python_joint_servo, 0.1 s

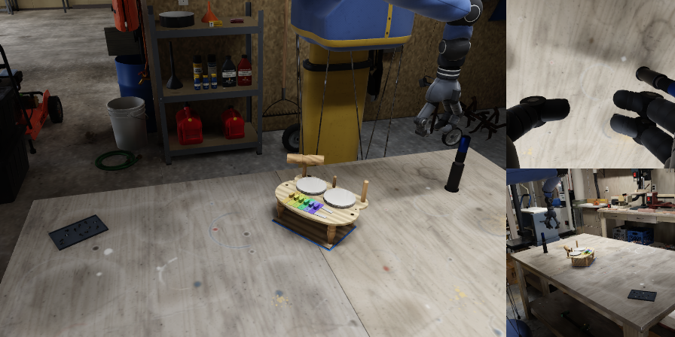R joints 96 24 -111 108 -71 -1 68, 687 -39 256, 0 0 -100, -26 96 0, 46, tips 0 -34 158, 15 34 160, -15 34 160. Torso joints 871. Base. Camera 1686 -843 793, -84 20 -50, 23 97 0
arm.servo_j([1.673, 0.414, -1.934, 1.881, -1.243, -0.010, 1.183])
arm.gripper.move(0.046)
arm.move_thumb(0.000, -0.034, 0.158)
arm.move_index(0.015, 0.034, 0.160)
arm.move_middle(-0.015, 0.034, 0.160)
torso.move(0.871)
base.move(0.000, 0.000, 0.000)

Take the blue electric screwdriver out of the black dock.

arm.servo_j([1.706, 0.327, -1.962, 1.878, -1.204, 0.016, 1.263])
torso.move(0.867)
